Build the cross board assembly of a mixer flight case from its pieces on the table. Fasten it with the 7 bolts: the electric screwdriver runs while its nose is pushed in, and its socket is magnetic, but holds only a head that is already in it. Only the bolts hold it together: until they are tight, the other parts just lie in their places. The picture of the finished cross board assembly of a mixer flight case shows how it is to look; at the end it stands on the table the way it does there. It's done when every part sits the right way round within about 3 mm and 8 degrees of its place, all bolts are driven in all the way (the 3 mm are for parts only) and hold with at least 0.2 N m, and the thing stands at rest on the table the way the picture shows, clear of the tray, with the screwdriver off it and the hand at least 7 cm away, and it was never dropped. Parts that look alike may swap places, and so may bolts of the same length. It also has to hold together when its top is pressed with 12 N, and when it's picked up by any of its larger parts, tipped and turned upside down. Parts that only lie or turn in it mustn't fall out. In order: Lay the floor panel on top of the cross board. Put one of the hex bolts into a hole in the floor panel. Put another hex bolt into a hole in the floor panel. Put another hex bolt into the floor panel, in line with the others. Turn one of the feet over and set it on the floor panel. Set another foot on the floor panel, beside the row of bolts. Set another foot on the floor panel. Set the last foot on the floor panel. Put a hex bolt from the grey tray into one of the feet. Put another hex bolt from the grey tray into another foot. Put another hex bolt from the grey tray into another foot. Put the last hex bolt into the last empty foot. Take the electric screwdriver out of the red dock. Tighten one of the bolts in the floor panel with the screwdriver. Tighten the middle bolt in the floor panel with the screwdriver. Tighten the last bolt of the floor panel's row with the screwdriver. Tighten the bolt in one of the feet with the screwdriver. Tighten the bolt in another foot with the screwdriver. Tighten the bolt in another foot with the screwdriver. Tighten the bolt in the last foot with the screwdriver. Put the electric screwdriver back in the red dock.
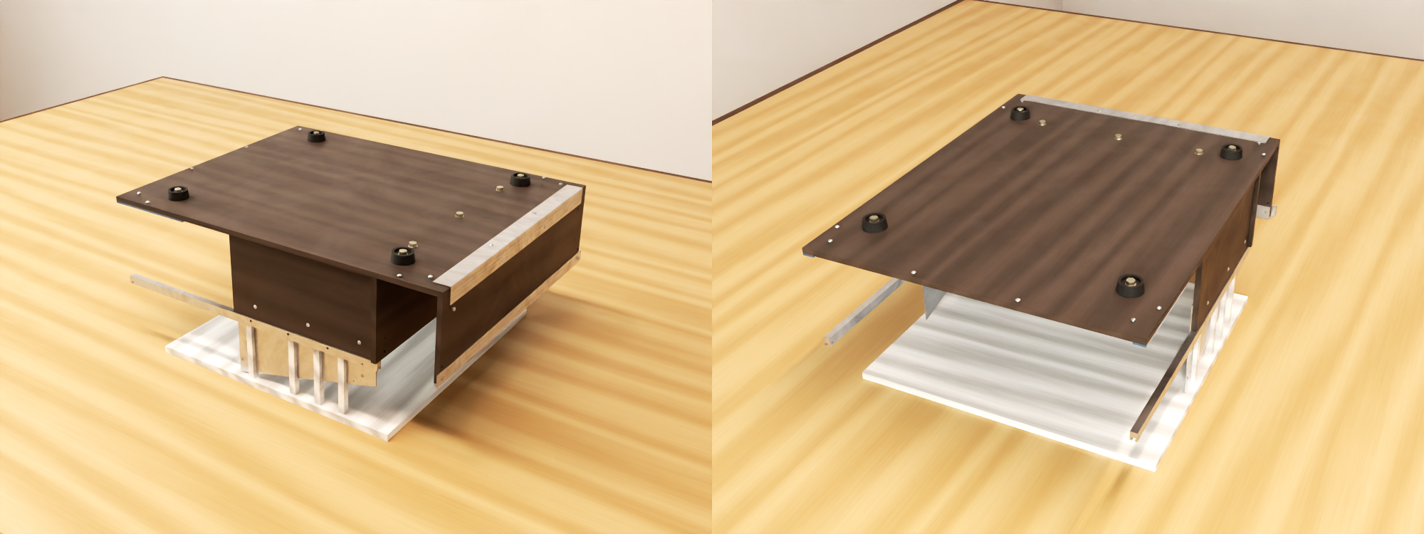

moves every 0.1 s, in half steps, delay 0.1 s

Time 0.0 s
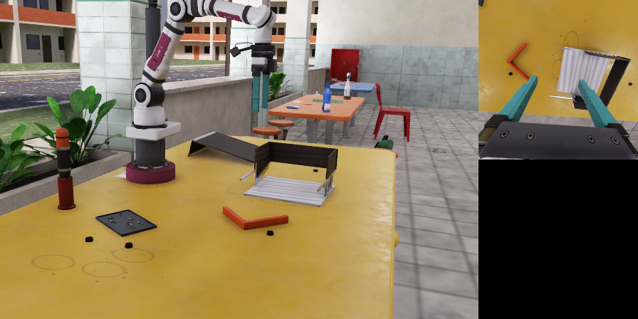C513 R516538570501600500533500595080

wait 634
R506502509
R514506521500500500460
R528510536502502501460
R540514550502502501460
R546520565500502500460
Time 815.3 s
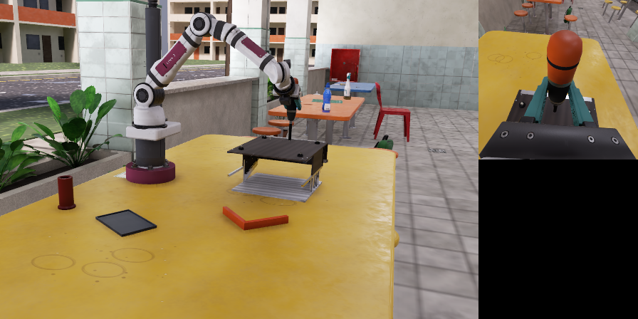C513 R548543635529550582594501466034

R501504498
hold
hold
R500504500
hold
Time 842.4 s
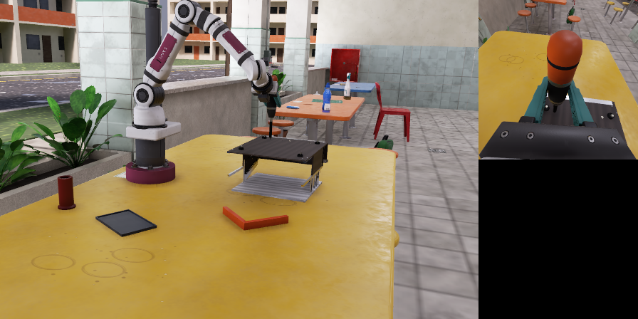C513 R531542642529550582594500467034

hold
hold
hold
hold
hold
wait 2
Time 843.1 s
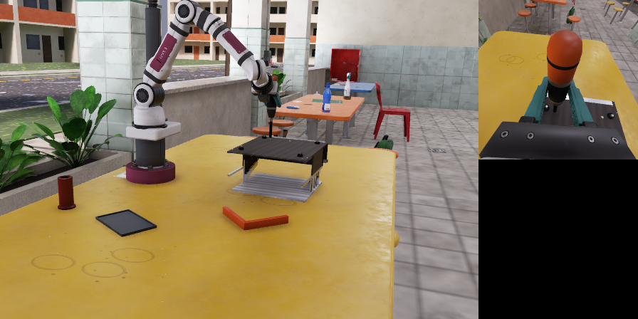C513 R531542642529550582594500467034

hold
hold
hold
hold
hold
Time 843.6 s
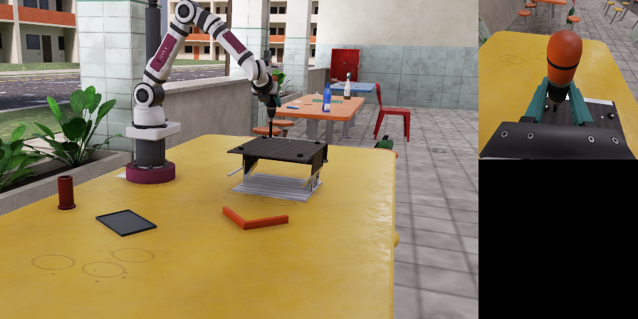C513 R531542642529550582594500467034

hold
R501500498500498500500
hold
R500498500
R500498500498500499500
hold
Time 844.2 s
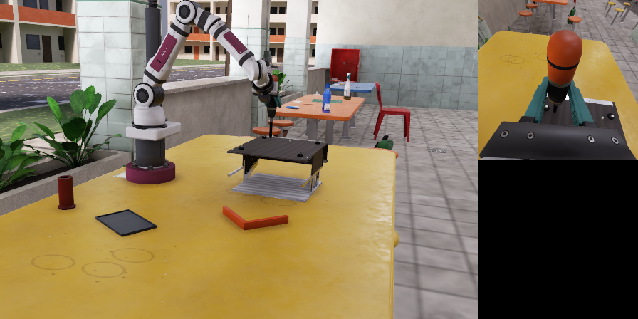C513 R531542642528550582595500468034

hold
hold
hold
hold
hold
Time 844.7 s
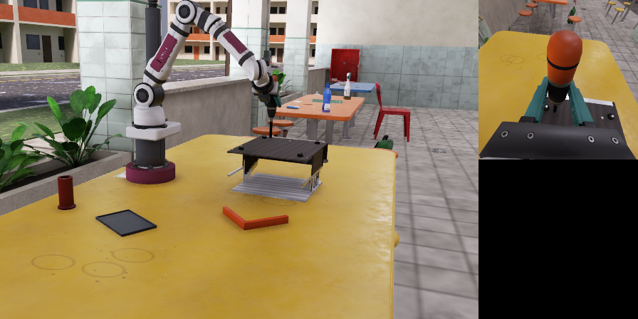C513 R531542642528550582595500468034

hold
hold
hold
hold
hold
R500500500
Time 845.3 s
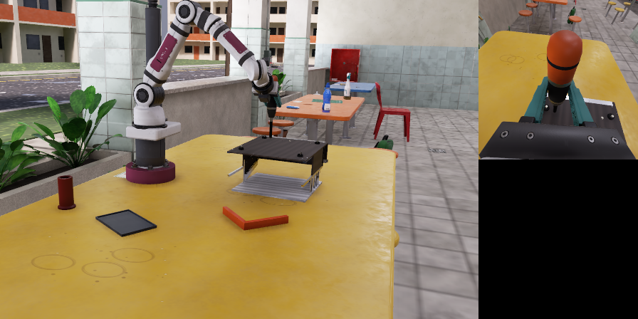C513 R531542642528550582595500468034

R500502500
R500504500
R501504498
hold
hold
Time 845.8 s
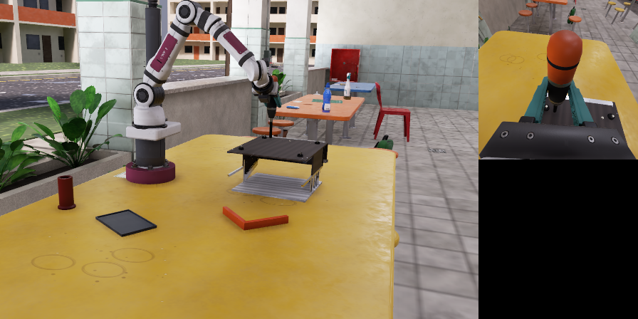C513 R531542642528550582595500468034

hold
hold
hold
hold
hold
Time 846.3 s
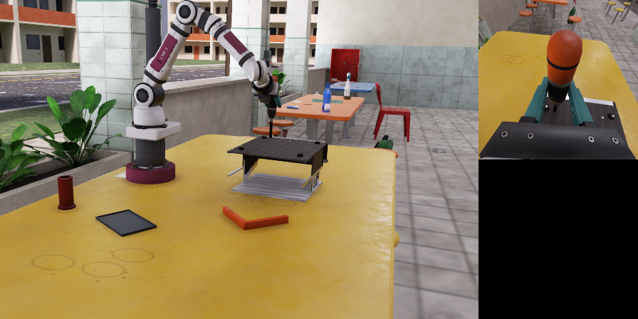C513 R531542642528550582595500468034

hold
hold
hold
hold
hold
hold
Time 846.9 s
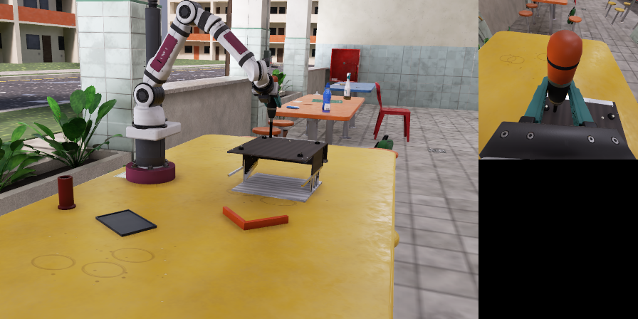C513 R531542642528550582595500468034

hold
hold
hold
hold
hold
hold
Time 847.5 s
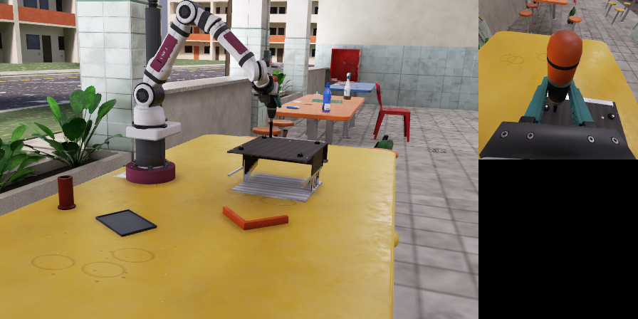C513 R531542642528550582595500468034

hold
hold
hold
hold
hold
hold
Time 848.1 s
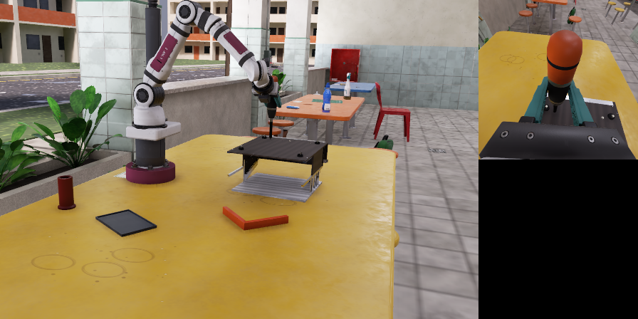C513 R531542642528550582595500468034

hold
hold
hold
hold
hold
hold
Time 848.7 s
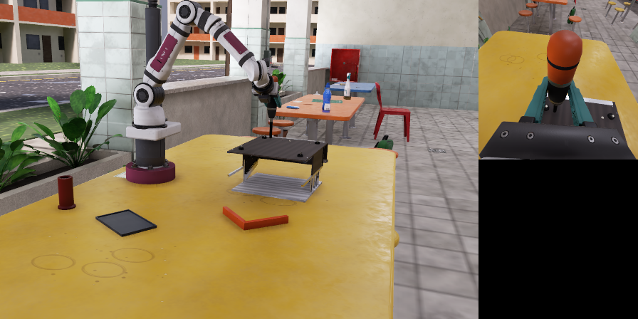C513 R531542642528550582595500468034

hold
hold
hold
hold
hold
hold
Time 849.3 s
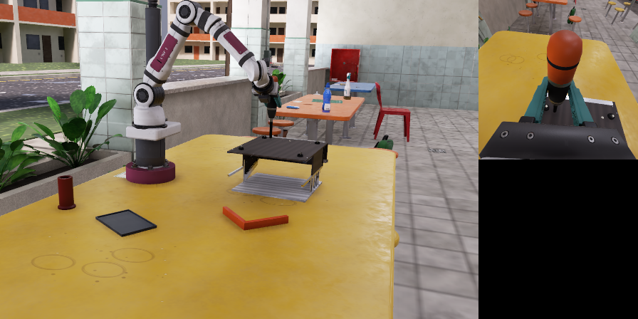C513 R531542642528550582595500468034

hold
hold
hold
hold
hold
hold
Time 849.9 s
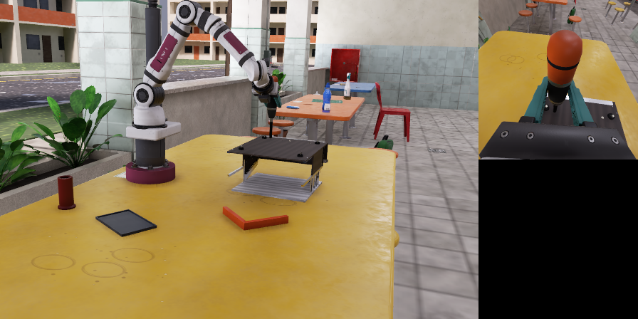C513 R531542642528550582595500468034

hold
hold
hold
hold
hold
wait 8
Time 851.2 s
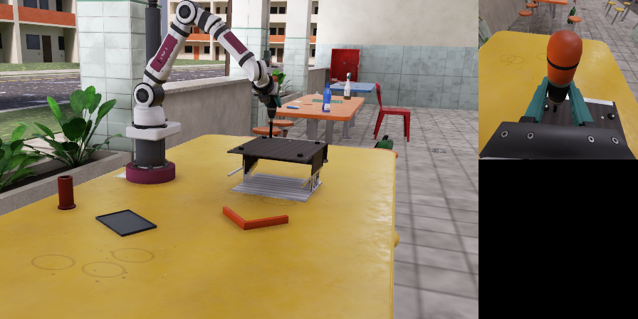C513 R531542642528550582595500468034

hold
hold
hold
hold
hold
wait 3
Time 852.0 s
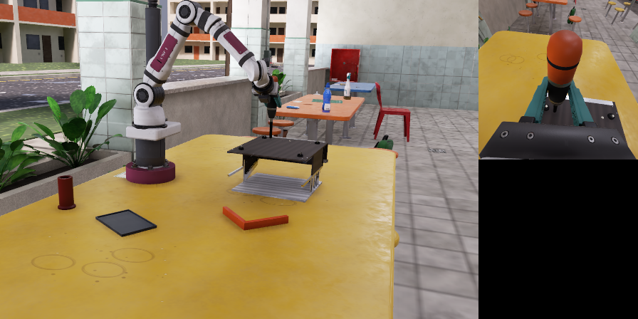C513 R531542642528550582595500468034

hold
hold
hold
hold
hold
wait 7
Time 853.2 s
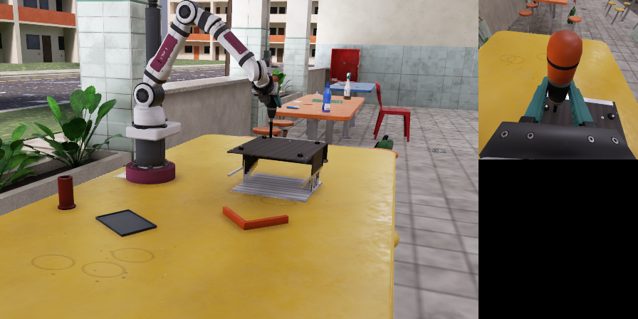C513 R531542642528550582595500468034

hold
R500504500
R498506499
R498508499
hold
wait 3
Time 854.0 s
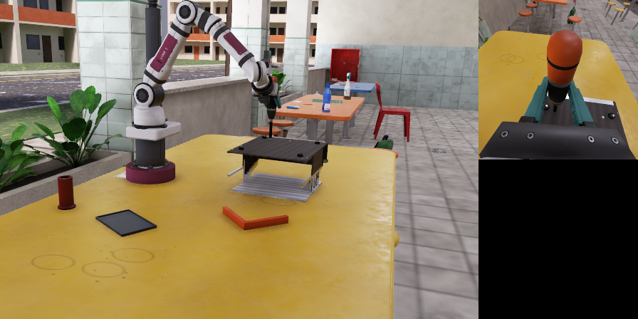C513 R531543642528549582595500468034

hold
hold
R501506498
hold
hold
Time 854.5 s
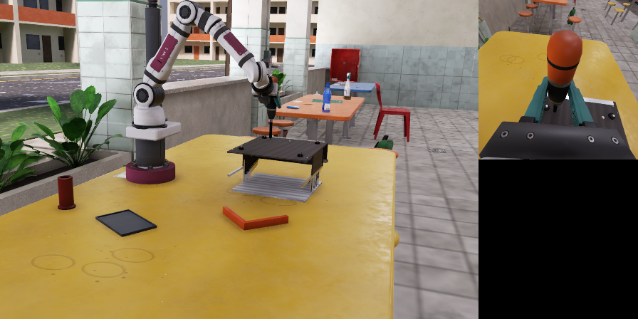C513 R531543642528549582595500468034

hold
R500506500
hold
hold
hold
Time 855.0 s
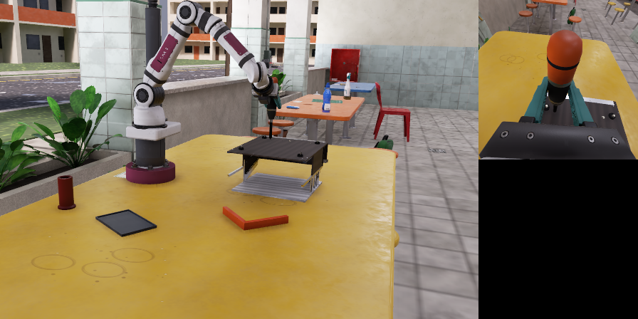C513 R531543642528549582595500468034

hold
hold
hold
hold
hold
